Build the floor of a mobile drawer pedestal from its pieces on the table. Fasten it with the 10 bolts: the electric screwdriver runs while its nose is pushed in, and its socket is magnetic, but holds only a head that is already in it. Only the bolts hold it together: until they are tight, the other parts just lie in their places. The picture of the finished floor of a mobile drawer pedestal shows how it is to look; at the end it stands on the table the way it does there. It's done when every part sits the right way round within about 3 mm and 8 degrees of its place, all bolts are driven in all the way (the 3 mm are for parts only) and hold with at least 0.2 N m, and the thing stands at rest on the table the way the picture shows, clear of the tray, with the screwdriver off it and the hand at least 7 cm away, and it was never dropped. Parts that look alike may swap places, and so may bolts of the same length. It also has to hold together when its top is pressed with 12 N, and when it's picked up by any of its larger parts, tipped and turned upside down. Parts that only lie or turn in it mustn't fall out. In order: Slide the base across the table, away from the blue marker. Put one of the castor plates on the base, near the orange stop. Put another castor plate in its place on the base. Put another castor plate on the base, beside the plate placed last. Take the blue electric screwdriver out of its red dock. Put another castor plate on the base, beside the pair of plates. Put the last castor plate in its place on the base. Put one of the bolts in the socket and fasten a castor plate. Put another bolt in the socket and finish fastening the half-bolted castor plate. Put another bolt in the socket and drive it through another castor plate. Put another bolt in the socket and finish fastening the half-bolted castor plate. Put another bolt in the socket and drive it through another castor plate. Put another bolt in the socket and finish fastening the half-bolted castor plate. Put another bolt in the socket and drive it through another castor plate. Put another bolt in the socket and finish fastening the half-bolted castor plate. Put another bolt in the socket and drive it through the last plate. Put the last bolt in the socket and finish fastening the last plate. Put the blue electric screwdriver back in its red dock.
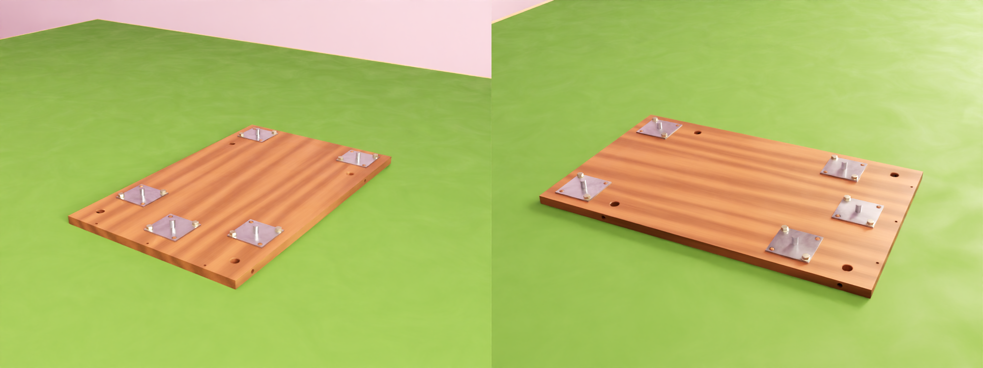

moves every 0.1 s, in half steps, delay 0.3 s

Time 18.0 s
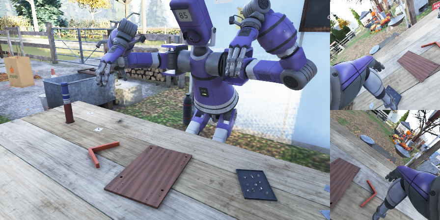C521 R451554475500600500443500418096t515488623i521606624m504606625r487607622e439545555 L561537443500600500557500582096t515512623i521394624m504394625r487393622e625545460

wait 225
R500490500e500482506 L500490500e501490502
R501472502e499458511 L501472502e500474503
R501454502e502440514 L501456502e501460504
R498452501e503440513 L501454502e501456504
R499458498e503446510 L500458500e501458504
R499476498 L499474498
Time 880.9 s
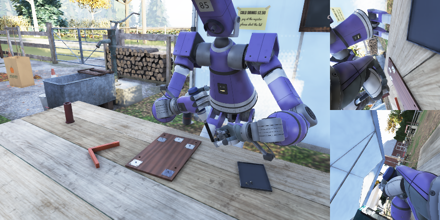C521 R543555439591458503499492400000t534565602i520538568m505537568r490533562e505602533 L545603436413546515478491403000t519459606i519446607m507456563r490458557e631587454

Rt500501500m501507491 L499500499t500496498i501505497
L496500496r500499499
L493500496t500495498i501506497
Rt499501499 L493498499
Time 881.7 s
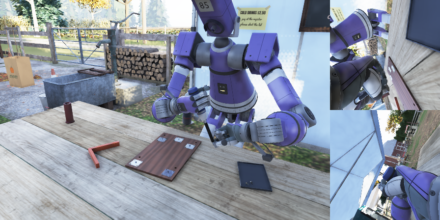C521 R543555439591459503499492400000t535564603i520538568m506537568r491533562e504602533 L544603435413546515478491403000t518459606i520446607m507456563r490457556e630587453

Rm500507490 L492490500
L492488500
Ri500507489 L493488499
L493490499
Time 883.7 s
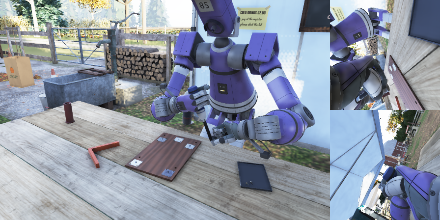C521 R542554439592461503499491400000t534565602i520538568m505537568r490533562e504601532 L542601436413547515478491403000t519458606i519447607m507456563r490457556e628586453

L513508499i500501500m500501502r500501501
L511510500r500501502
L510512499m500500502
L507514499m500500502r500501502
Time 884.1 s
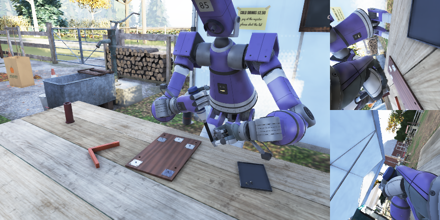C521 R543555439592460503499491400000t534565602i520538568m506537568r491533562e504601532 L543602436413546515478491403000t519459606i520447607m507455563r490457556e629587453

Rt500502499 L507516499m500500502
Rt500501499 L510514499
L513510499m500500502r500500501
Rt499501499i501507489m500507490 L517504497
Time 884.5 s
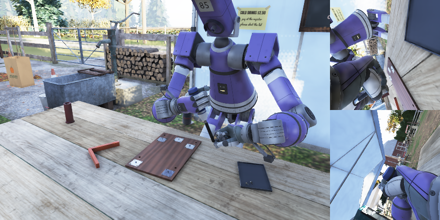C521 R543555439591458503499491400000t535565602i520538568m506537568r491533562e505602533 L545605435413546515478491403000t517458605i519447607m507455565r490458558e631587454

Rr499510491 L520502497r500500501
L514500497
hold
Rt499502499 L501500501
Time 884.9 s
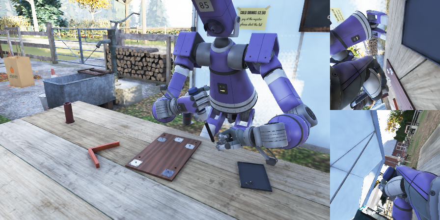C521 R543555439591458503499492400000t535564602i520538568m506537568r491533562e505602533 L548607435413546515478491403000t517458605i519447607m507456567r490459559e632587455

Ri500507489 Lt501499500
Rt499503499m499507490
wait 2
Rt498503498
hold
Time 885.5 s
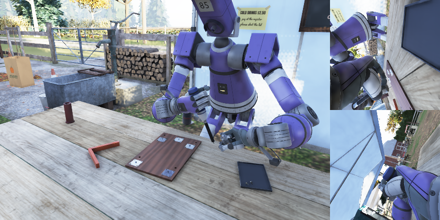C521 R543555439591458503499492400000t535564602i520538568m505537568r491533562e505602533 L549607435413546515478491403000t518458605i519447607m507456568r490459560e634587455

hold
Rt499504498i501507489m500507491
Rr499511492
hold
Rm501507491
Rt499504497i502507488
hold
hold
Rt499502498
Rt500501499m500507490
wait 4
Rt499502499i501507489
hold
hold
Rt498503499
hold
hold
hold
Rt500502499
Rt500501499
hold
Rt499502499 Lm500501501r500500501
R494500500500502503500i500507489 L501500499t500502500i500498500m499501503r500501503
R482504499501504504500t499503498m499507490 L504500499t500505501i499495501m499501505r500501505
R463508494504508510500 L507500499t500509501i499492501m499500506r500501505
R442514490506514514500 L510500499500498500500m500500503
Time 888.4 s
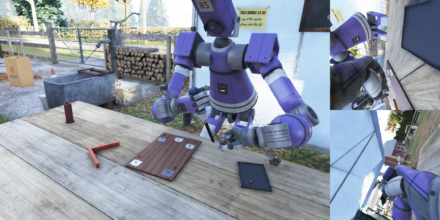C521 R543555439591458503499492400000t535564603i520538568m506537568r491533562e505602533 L549607435413546515478491403000t518458606i519447607m507456568r490459560e634587455

R419520490507520521500t499503498i501507489 L513500499500492497500i499496500m500500502
R402526487509524525500m500507490 L516498499501480493500
R395526486510526527500t499504498 L513498499501466487500
R397526485510526527500 L510498499503454483500
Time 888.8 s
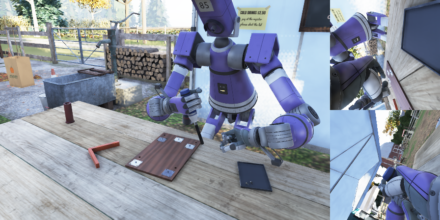C521 R536557438593463496494494400000t535564602i520538568m505537568r491533562e500600534 L551607434413546515479491403002t518465606i519440608m506457574r490460566e635587455

R394528485509526525500 L508496500503444480500
R405530487507520521500 L506496500503440480500e565480525
R421532492507516516500t498504497m501507490 L504498499504436479500
R436532496506512511500 L503498497506434477500
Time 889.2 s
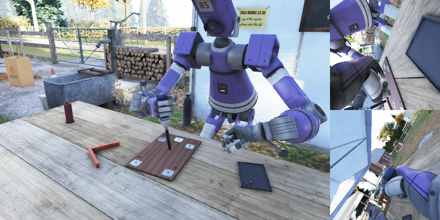C521 R515563434596481477477498403000t535565602i520538568m505537568r491533562e489595539 L553607433416554496500493400004t518467607i518439608m506457574r490460566e644587459

R455530497 L503496497507436479500
R470528499501502504500i502507489 L500496497508434480500
R487522499 L501496496511434486500e503500503
R494514500 L501496493514434489500
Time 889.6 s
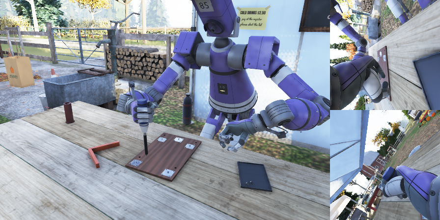C521 R496571432593494465465499406000t534565602i520538568m506537568r491533562e484592540 L555607431439568460548491413004t518467607i518439608m506457574r490460566e655582463

R500508500t500501499 L501498493517434489500
Rt500501500 L501498490518434490500
Rm500507490 L500498489520432491500e451540502
L501498487518432493500
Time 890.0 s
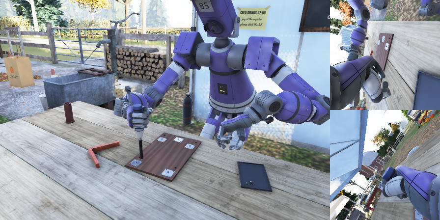C521 R493576432593495465464500407000t534565602i520538568m506537568r491533562e484592539 L556607430467577445578490439004t518467607i518439608m506457574r490460566e657581464

Rt499501499i501507489 L503498489518432496500
L503498489518432499500
L504498487518432501500
L504498484517434503500
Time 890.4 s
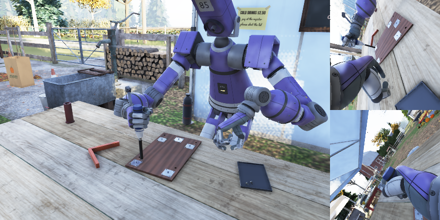C521 R493576432593495465464499407000t535564603i520538568m506537568r491533562e485592539 L558607427498585448597490480004t518467607i518439608m506457574r490460566e647588464

Rt499502499 L506498483517432506500
L507500484516432507500
Rt499503499 L508500483514434508500
L508500483511434511500
